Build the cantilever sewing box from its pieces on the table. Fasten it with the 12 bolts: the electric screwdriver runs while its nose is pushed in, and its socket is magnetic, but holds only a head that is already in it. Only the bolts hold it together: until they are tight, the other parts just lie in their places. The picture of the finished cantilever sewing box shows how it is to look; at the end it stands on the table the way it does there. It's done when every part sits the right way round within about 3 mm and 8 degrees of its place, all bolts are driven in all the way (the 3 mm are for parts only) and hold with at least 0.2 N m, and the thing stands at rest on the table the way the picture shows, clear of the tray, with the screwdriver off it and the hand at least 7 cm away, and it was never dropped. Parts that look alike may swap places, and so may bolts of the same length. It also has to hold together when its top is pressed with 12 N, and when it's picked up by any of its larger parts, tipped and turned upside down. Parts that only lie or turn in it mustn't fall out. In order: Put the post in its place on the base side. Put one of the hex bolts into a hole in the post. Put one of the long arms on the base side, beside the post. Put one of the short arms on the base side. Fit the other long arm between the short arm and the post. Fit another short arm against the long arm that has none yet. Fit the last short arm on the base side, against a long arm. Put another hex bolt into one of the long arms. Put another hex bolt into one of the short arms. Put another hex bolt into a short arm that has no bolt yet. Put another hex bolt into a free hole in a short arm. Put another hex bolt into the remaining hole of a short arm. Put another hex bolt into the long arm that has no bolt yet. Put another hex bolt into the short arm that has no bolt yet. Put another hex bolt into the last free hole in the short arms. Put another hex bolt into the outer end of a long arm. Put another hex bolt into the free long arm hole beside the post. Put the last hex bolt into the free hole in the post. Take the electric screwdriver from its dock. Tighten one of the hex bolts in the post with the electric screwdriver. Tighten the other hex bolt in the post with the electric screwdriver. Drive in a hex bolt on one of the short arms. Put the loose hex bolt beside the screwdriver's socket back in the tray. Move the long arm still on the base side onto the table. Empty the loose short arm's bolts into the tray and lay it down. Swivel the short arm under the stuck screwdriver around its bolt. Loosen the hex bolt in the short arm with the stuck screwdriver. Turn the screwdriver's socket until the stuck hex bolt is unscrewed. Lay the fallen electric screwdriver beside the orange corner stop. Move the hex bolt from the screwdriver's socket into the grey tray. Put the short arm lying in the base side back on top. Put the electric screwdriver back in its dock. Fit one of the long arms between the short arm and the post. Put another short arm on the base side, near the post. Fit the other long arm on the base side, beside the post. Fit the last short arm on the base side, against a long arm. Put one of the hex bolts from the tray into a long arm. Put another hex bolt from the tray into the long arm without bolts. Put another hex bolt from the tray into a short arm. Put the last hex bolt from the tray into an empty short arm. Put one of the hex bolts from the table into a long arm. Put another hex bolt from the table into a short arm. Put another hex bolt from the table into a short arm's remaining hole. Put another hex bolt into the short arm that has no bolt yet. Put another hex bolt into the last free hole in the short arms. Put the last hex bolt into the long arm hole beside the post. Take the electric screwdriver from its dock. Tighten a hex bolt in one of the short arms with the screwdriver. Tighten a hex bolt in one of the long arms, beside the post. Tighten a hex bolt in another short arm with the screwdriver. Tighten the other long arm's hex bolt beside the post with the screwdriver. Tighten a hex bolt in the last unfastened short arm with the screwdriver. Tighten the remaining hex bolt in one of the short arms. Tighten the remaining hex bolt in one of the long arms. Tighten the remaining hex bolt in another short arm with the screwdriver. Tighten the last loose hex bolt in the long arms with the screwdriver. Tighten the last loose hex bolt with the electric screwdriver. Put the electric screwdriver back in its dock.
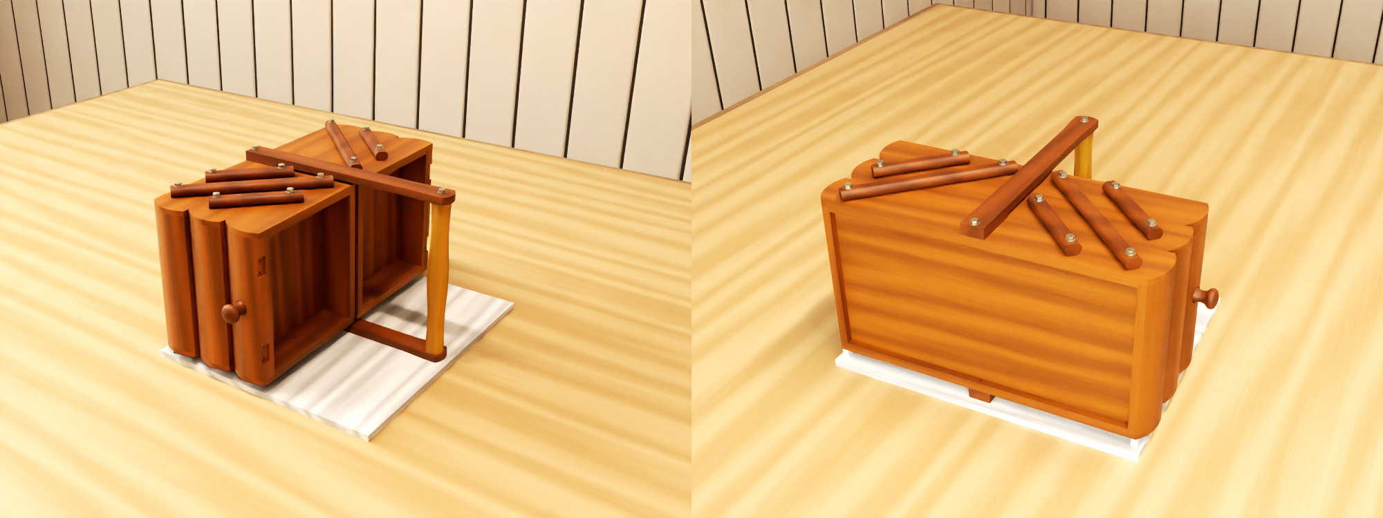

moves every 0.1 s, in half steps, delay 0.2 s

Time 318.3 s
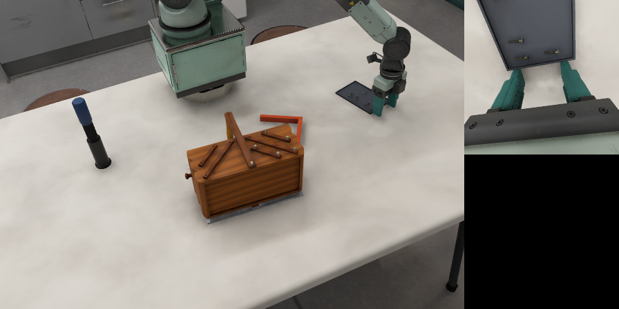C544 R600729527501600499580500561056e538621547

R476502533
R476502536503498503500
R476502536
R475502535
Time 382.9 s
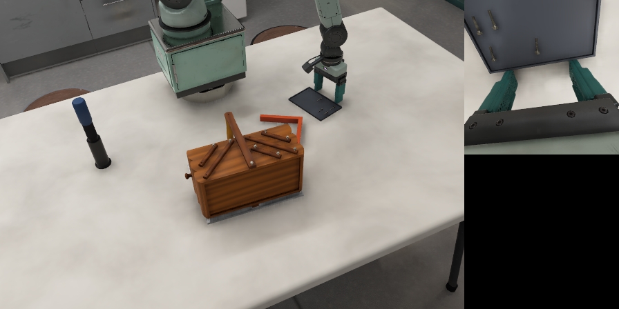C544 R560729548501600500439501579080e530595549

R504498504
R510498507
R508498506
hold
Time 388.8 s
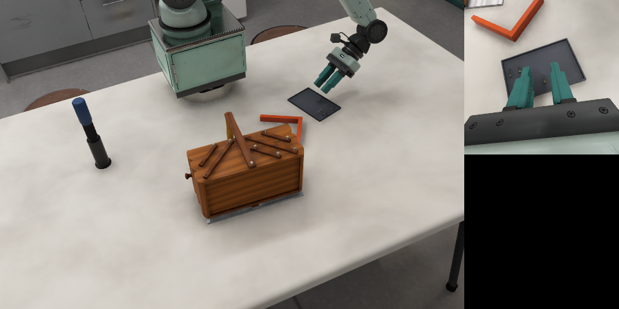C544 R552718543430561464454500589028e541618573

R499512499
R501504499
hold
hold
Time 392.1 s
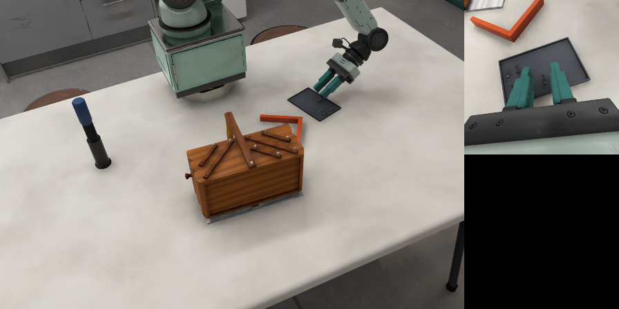C544 R552722542427558463454500589019e542627573

R500514500
R501510499
R500508500
R500508500
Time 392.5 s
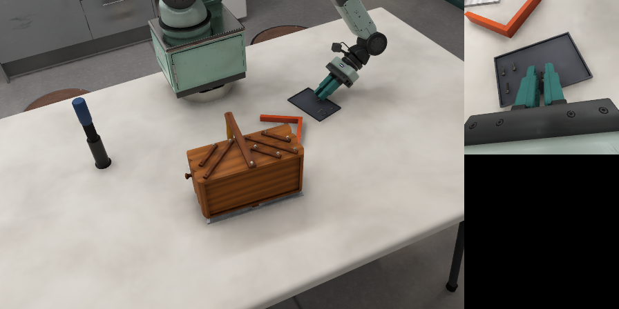C544 R552726542427558463454500589013e542630573

hold
hold
hold
hold
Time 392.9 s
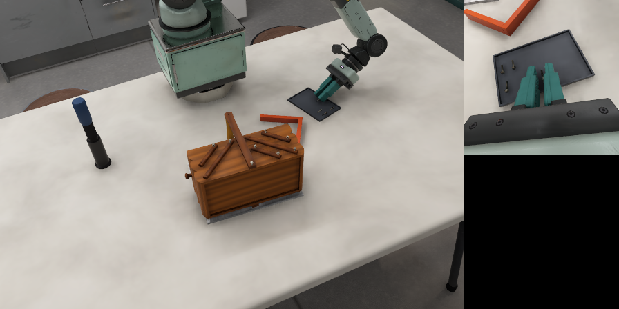C544 R552726542427558463454500589013e542631573

Re499500490
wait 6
R497504500500500500487
hold
hold
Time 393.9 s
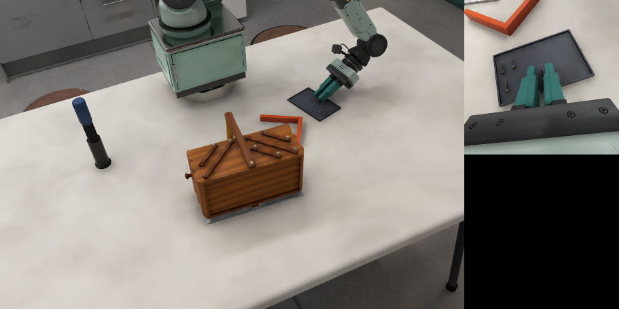C544 R552726542427557462454500589013e542631572

hold
hold
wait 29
R499498499
R497482500501500499500
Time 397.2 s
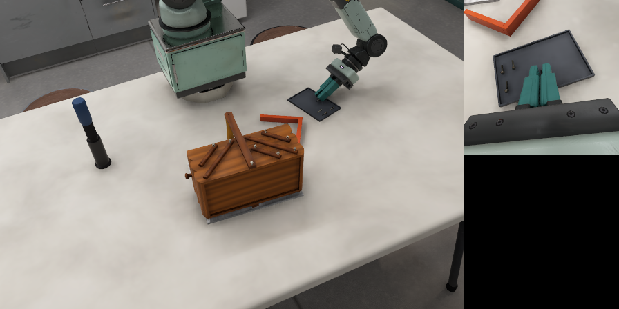C544 R552726542427557462454500589006e542631572

R492464488503504494500
R480456464506512486500
R467454441509520480500
R464454429511526476500
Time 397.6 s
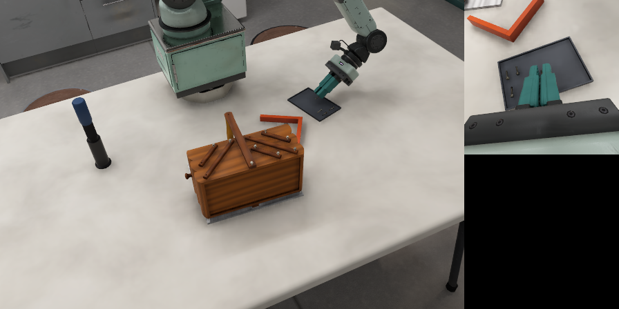C544 R550720538429562467458500591006e541621568

R466454425509526475500
R466456425509524475500
R462458424507524475500
R459458424505524476500
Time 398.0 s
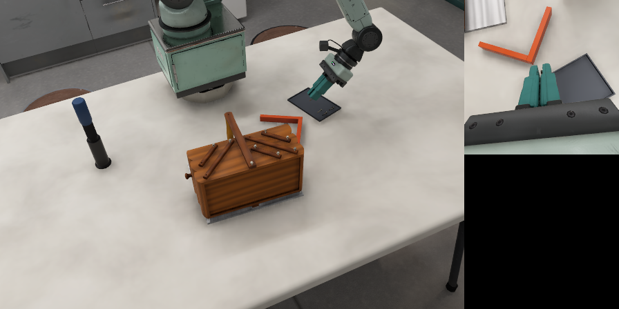C544 R542710522437576485475499597006e534601552

R454456425505524476500
R451458428504522475500
R447460429502522476500
R443460433502522476500
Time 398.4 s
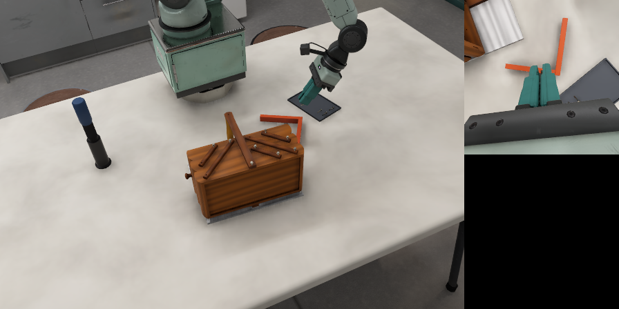C544 R532701505452587498493498600006e521586538

R440458433501522475500
R437456436498522474500
R438458443498522477500
R434458441498522477500
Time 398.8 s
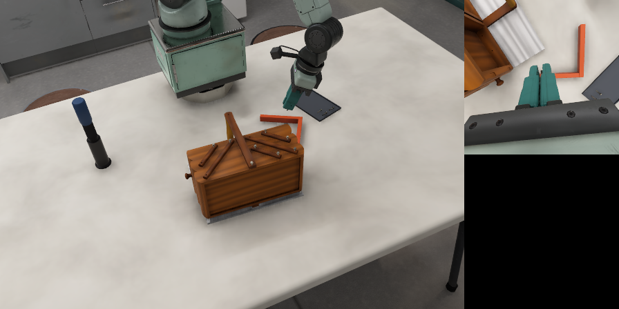C544 R519692491469595505509498600006e504573528

R431460444498522474500
R430460448494524473500
R427464451492524474500e419464496
R420466452491526473500
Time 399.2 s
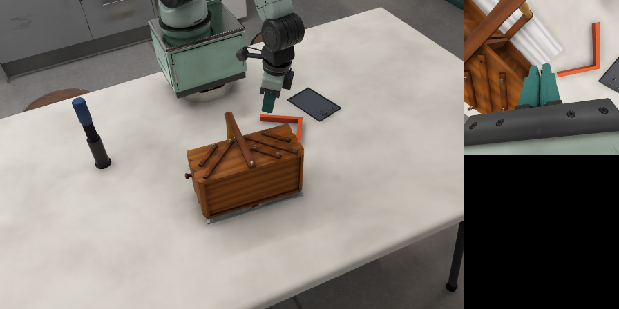C544 R505683478489599506526497597006e486564523

R420474452490526471500
R421482445490526471500
R423488435487526471500
R429496427485526473500
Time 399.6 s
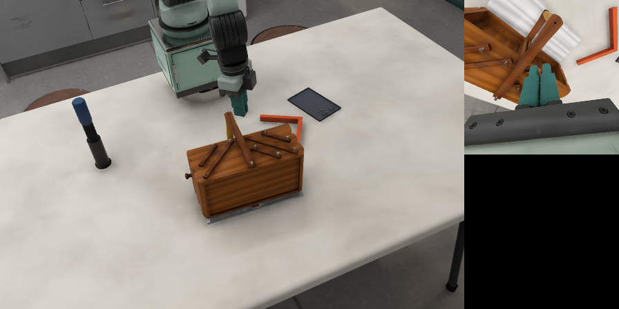C544 R487677467511599499544496590006e467559521

R433504423484526474500
R437508424485526475500
R439512429485524478500
R451516442486518483500
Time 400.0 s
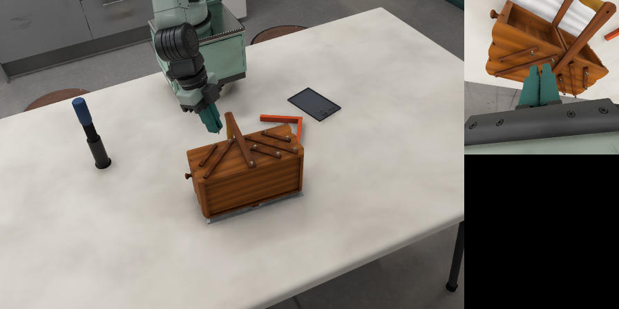C544 R472677450529594485560494580006e450562514

R469518461489512488500
R484522480e475518485
R496520496499502499500
hold
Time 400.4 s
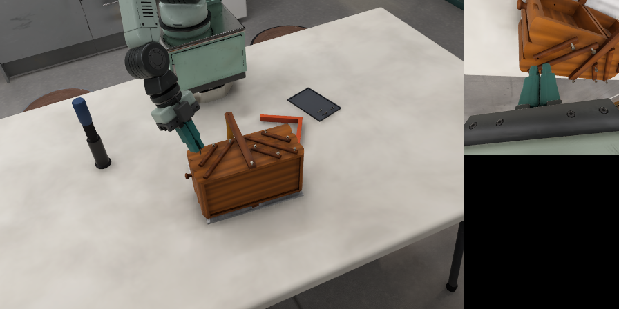C544 R465681441536590474567494574006e439567509

R501504501
hold
hold
hold
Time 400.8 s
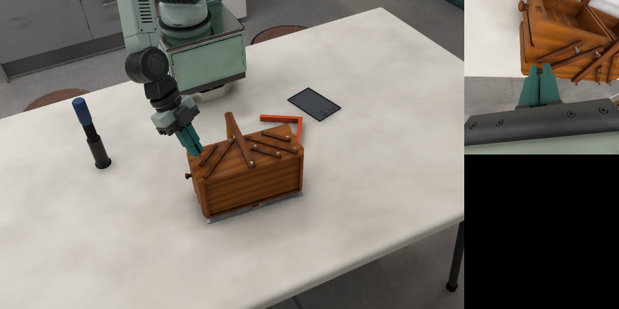C544 R465683441536590474567494574006e438568508

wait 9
R500502500
R500506500499500499500
R500510500
R500510500499500499500
R500510500499500499500
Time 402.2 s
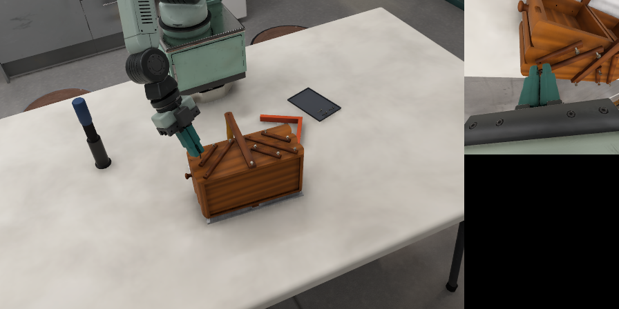C544 R465684441536589474567494574006e437569508

R500510500499500499500
R500508500499500499500
R500506500
R500506500
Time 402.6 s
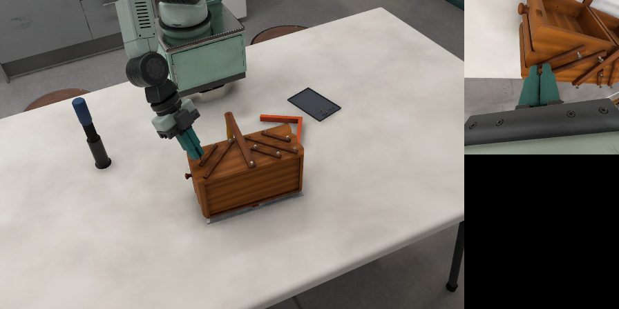C544 R465686441537589473567494574006e435570507

R500504500
R500504500
R500504500
R500504500
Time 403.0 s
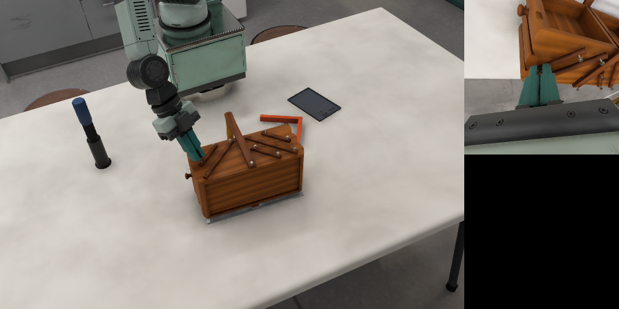C544 R465687441537589473567494574006e434571506

R500504500
R500504500
R500504500
R500506500
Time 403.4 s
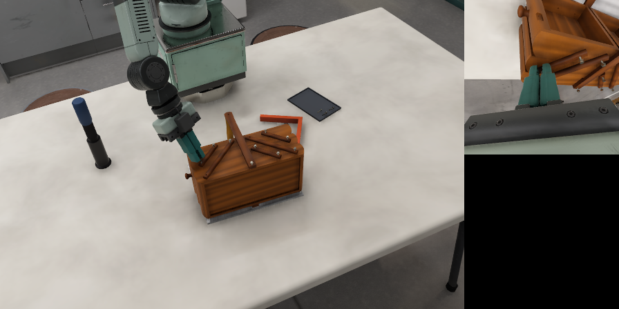C544 R465688441537589473567494574006e434571506

hold
R501504499
R501504499
R500504500
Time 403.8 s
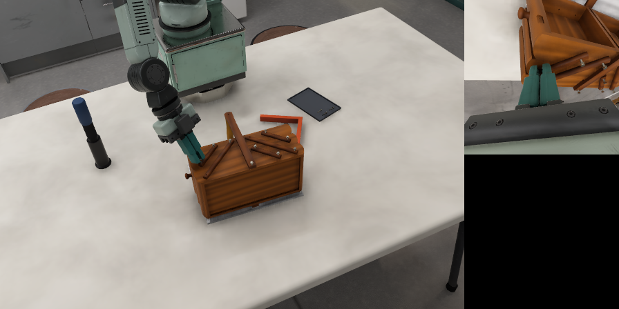C544 R465689441537589473567494574006e434572505

R500504500
R500506500
R500500500
hold
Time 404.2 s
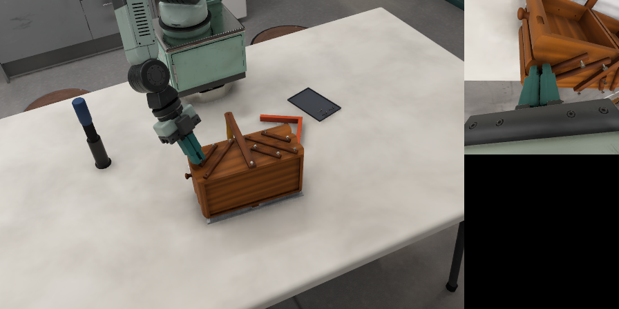C544 R465689441538589473567494574006e433572505

hold
hold
hold
hold
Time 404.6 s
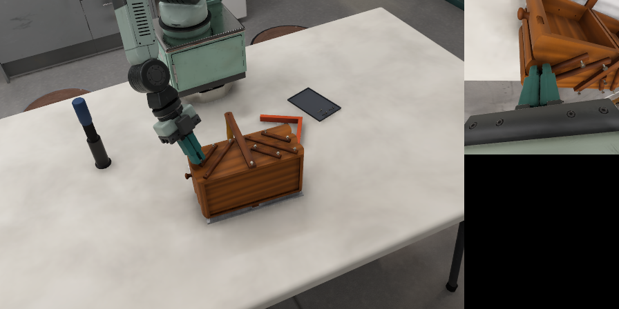C544 R465689441537589473567494574006e433572505

hold
hold
hold
hold
hold
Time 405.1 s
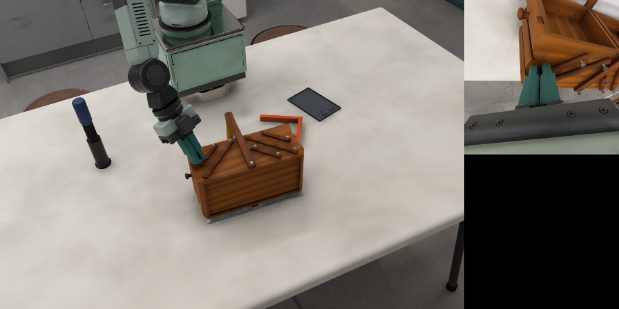C544 R465689441537589473567494574006e433572505

hold
hold
hold
hold
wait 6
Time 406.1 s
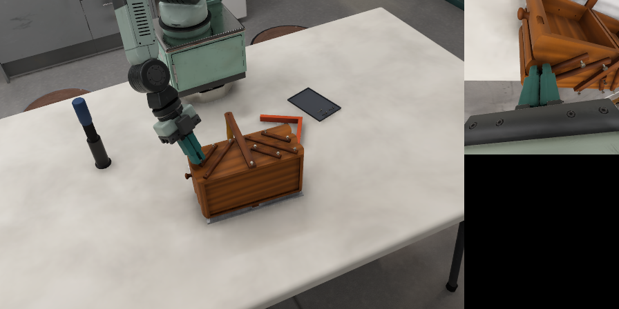C544 R465689441537589473567494574006e433572505

hold
hold
hold
hold
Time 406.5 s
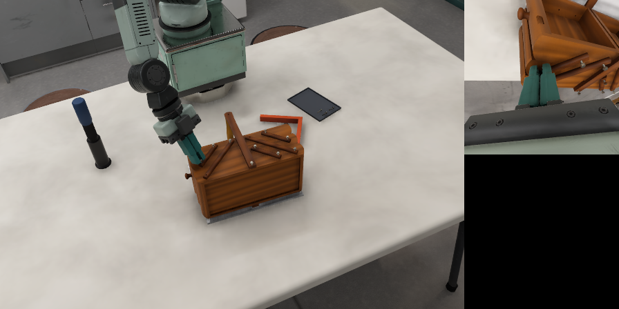C544 R465689441537589473567494574006e433572505

hold
R500500500499500499500
R501502499497500497500
R501502499497500497500
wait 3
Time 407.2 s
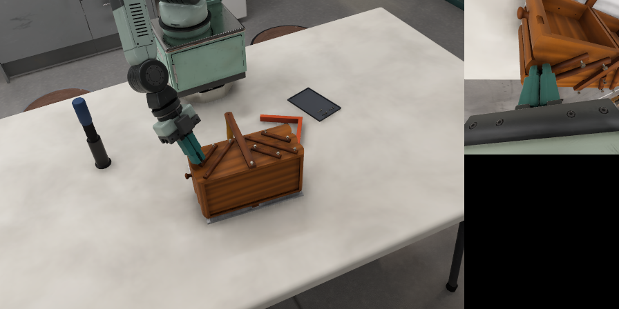C544 R465689441539588472567494574006e431573505

hold
hold
hold
hold
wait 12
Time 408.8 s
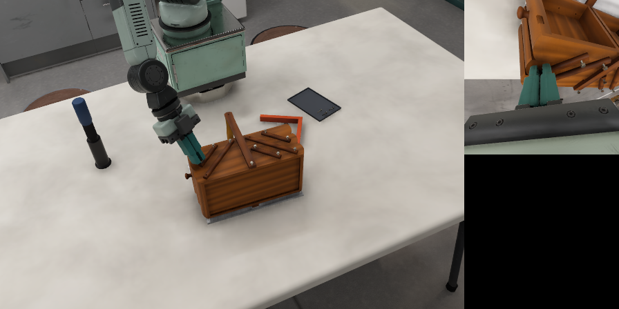C544 R465689441539588472567494574006e431573505

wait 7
R503502497
hold
hold
hold
R503502497499500499500
hold
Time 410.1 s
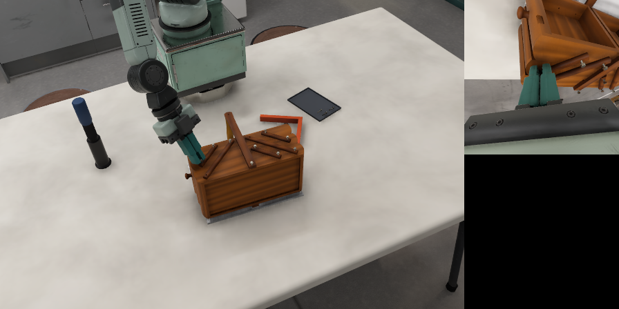C544 R465689441539588472567494574006e431573505

hold
Re489506500
hold
hold
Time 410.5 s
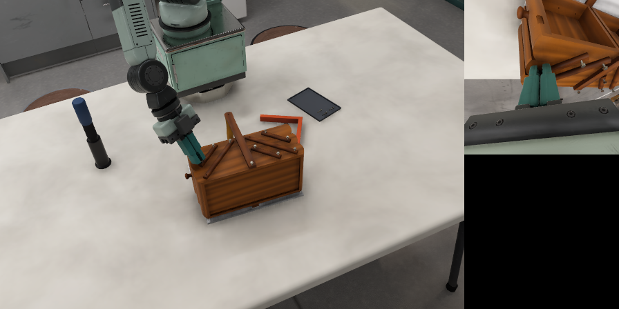C544 R465689441539588472567494574006e430573505

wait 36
R503502497500500500515
R503502497500500500507
hold
hold
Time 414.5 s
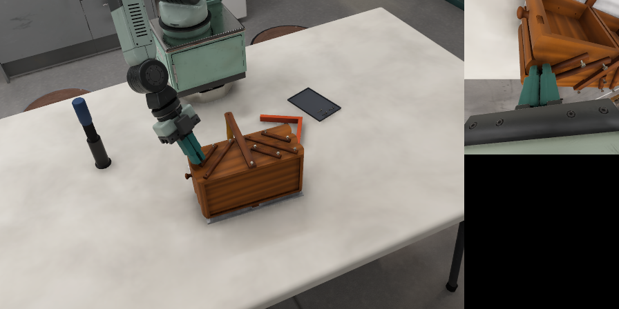C544 R465689441539588472567494574010e430573505

hold
hold
R499494501
R499478501
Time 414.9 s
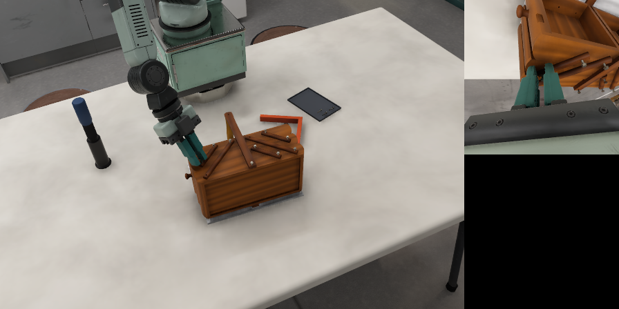C544 R465690441539588472567494574013e430573505

R508464509503496503500
R529456531507486510500
R549458553514478517515
R564468569518474525500
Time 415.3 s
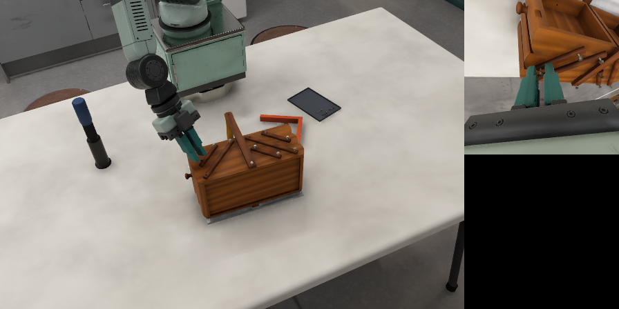C544 R467684442538589474565494576013e436567509

R567484574519470529500
R570494577517468530500
R572500575516468532500
R574502570514468533500
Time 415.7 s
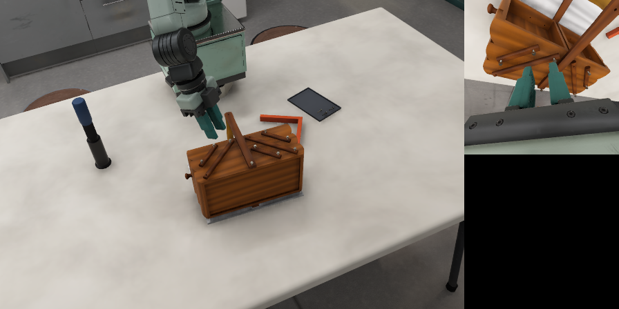C544 R480678457524597492549495587028e458560517

R577506568513466534500
R577508559509466533500
R580512556507466534500
R577520554505468534500
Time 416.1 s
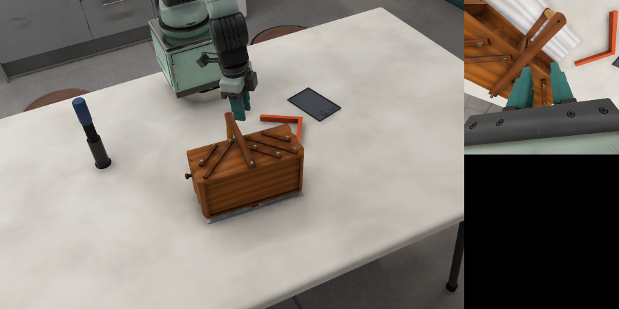C544 R497679473500600504527496596028e477561522

R577528556503470533500
R570536555502472531500
R565542555500472530500
R562544557498472527500
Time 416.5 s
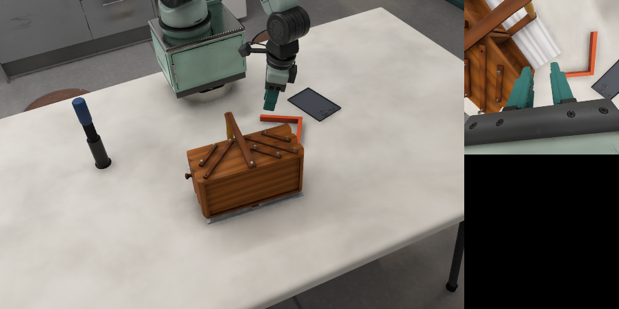C544 R513684485474596504504497600028e497569527

R560546559495472527500e589554545
R559550563495472527500
R554550564493472528500
R552548564492472527500
